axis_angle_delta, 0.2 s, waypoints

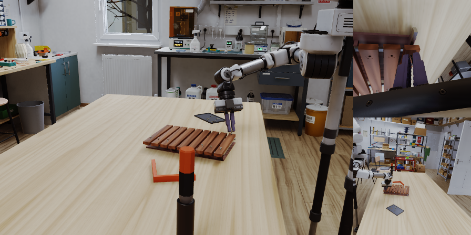R 517 -87 61, -19 44 -88, -97 -22 10, 6. Base. Camera 547 1205 494, 14 -95 -29, -99 -15 1

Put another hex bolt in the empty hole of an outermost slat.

position: 0.1 0.0 -0.1; rotation: -0.99 0.09 0.14 0.1; gripper: 0.0
base: 0.0 0.0 0.0
